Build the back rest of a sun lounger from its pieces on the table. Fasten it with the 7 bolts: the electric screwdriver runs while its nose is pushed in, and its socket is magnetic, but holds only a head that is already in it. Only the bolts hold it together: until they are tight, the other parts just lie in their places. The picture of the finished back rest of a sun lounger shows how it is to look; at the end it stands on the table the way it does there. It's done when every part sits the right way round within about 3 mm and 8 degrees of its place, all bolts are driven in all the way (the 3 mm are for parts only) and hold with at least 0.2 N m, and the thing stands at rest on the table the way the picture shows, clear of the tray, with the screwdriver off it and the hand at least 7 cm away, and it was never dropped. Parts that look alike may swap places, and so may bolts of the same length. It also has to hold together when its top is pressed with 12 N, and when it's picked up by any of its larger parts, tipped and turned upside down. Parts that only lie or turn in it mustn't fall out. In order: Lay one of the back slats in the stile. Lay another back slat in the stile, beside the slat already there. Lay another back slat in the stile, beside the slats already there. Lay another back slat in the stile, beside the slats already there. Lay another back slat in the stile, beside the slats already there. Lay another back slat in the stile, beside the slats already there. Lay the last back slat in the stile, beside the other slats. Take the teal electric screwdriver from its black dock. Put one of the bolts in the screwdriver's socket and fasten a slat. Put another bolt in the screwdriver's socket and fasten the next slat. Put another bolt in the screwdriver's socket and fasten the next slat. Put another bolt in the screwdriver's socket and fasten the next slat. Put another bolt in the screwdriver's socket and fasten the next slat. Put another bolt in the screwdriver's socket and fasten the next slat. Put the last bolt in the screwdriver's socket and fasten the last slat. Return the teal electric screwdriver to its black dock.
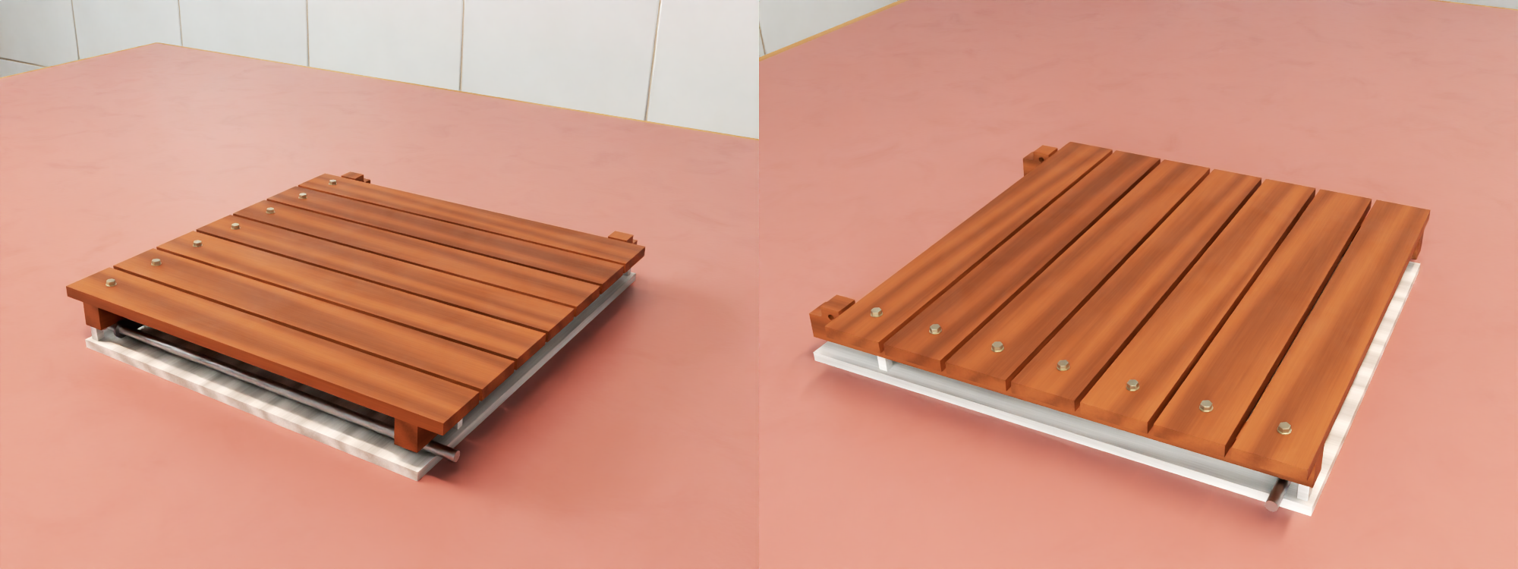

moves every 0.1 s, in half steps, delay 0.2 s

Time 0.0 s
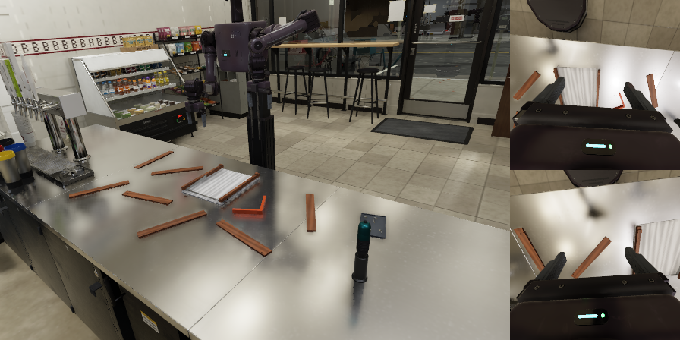C524 R406626696500600500579500439110e419591784 L497596655500600500579500439110e562500679

R499498503 L501498504
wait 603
R498500501498500501500
R494502496497502503500
R489506487495504508500
R483510479492504514500
R476514471491506516500e474494489 L499498503
R473516463488508518500
R471520458483508517500
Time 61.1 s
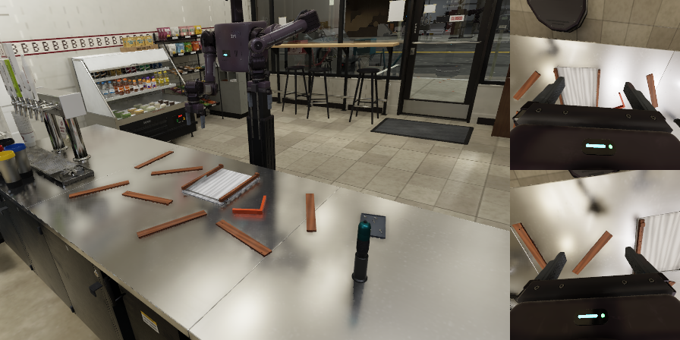C524 R403628692492600496577504437110e414591782 L497596655500600500579500439110e562500678

R468524457479508517500
R466528457478510515500e453486488
R465534460478510511500e445482485
R465540466478510504500e443478486
R463544478480510499500e443476490
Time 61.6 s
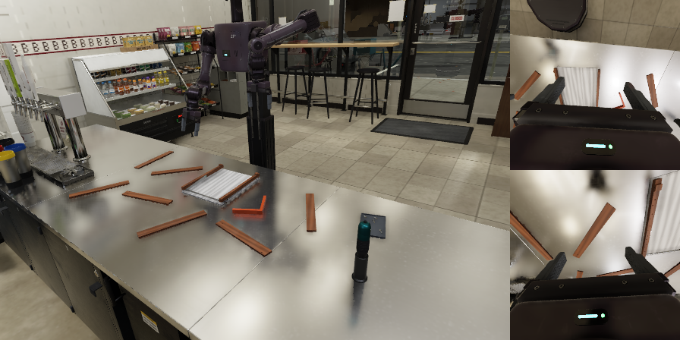C524 R393636678474594480570504429110e401587780 L497596655500600500579500439110e562500678

R458548492484512493500e443472490
R454552509489516487500e443468490
R449552524494520483500e443466492
R442550539500524478500e446464493
R437546554506528476500e450464494
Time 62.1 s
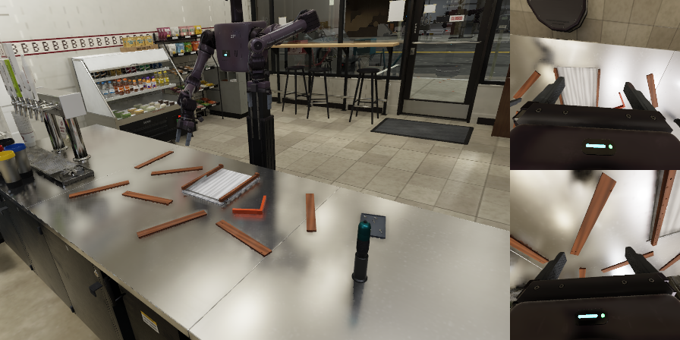C524 R382649676475593471560492421110e385579778 L497596655500600500579500439110e562500679

R435538566508532477500e453462495
R436530574513534478500e456462498
R438520578515536479500e462464495
R442512576514536482500e469466497
R448504571513536484500e473470497
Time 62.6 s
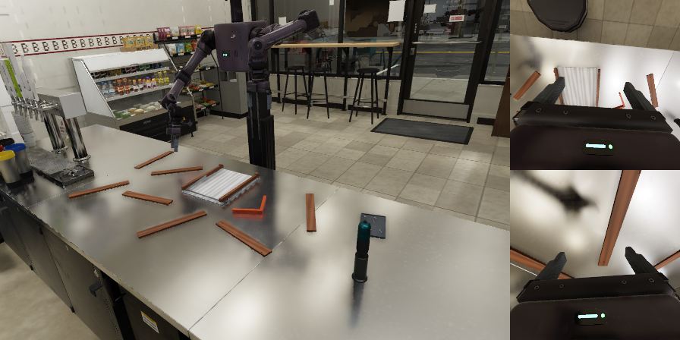C524 R365660693488598484532488406110e372569779 L496596655500600500579500439110e562501679

R456500564515532488500e479476495
R465498554513526490500e484480493
R475494540510522492500
R485494527507514495500
R494498513
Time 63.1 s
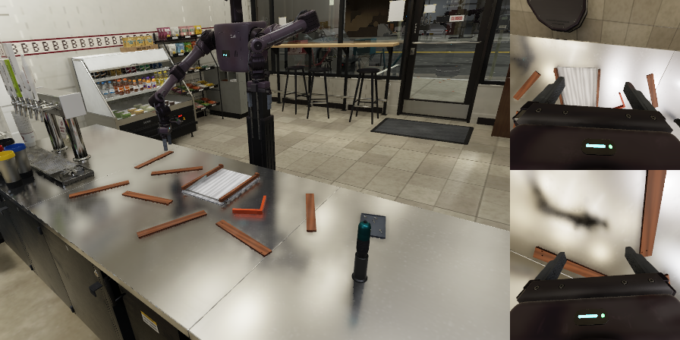C524 R353661710498600498502498400110e366563780 L496596655500600500579500439110e562501679

R498498505500502500500
R501498502
hold
hold
hold
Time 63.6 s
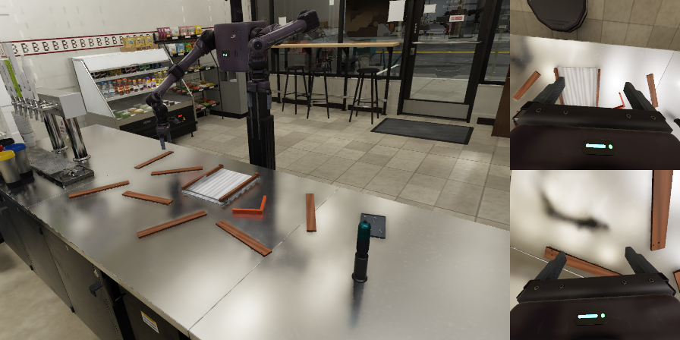C524 R351661712500600500497500400110e366563780 L496596655500600500579500439110e562501679

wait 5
R501500504500500500493
R501508504e502496489
R501520504500498500477
R499530503
R501538504500500500470
R501542504
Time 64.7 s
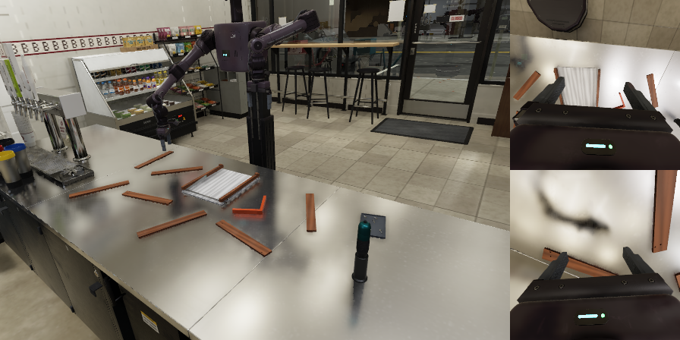C524 R351665712500600500498500400088e367564778 L496596655500600500579500439110e562501679

R501540504498500501491
R500528504
R500518504
R501508504
hold
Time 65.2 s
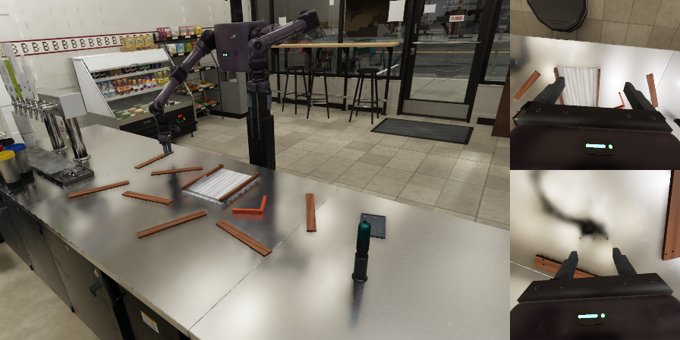C524 R351675712500600500497500400064e371566774 L497596655500600500579500439110e562501679

hold
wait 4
B500503503
B501512512
B501525524
B501537534
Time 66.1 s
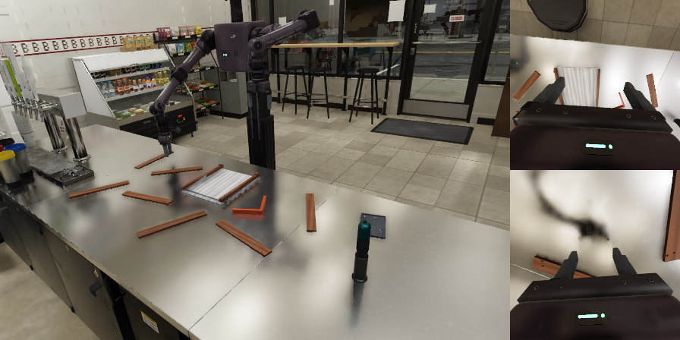C524 R352675711500600499498499400064e373566771 L498596655500600500580500440110e565500678

B501544540
B501545542
B500540537
B500529528
R490502513499500498500 B500516515
